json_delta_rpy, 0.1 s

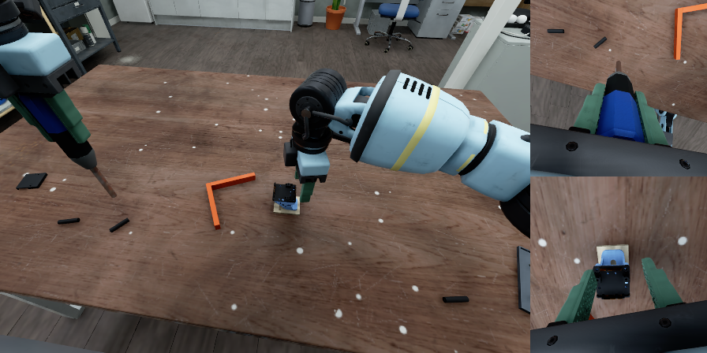R 550 -23 857, 1 0 -100, -98 -21 -1, 54. L 441 330 1046, 0 0 -100, 7 -100 0, 33. Base. Head 8 48. Camera 210 12 1255, 66 9 -74, 14 -99 0

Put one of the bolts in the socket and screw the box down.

{"right": {"position": {"x": -7.0, "y": -21.7, "z": -0.2}, "rotation": {"roll": 0.0, "pitch": 0.1, "yaw": 8.1}, "grip": 0.19}, "left": {"grip": 0.00}}
